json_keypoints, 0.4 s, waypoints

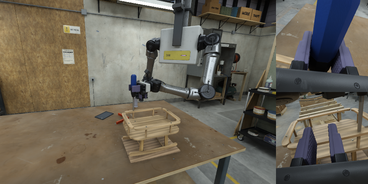R 368 -127 255, 72 67 17, 68 -73 1, 22. L 518 -122 340, 88 -47 -1, -47 -88 0, 32. Base. Camera 1154 319 519, -82 -51 -25, -54 84 3
{"right": {"points": [281.9, -207.8, 235.0, 354.1, -111.8, 255.1, 382.7, -142.5, 255.4]}, "left": {"points": [412.3, -65.5, 342.2, 506.0, -144.9, 340.4, 530.4, -99.2, 340.6]}, "base": [0.0, 0.0, 0.000]}

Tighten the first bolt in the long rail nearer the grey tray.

{"right": {"points": [282.8, -209.4, 235.9, 353.7, -112.4, 256.1, 382.7, -142.7, 256.2]}, "left": {"points": [412.3, -65.7, 340.2, 508.7, -139.9, 338.5, 527.7, -104.2, 338.4]}, "base": [0.0, -0.1, 0.000]}
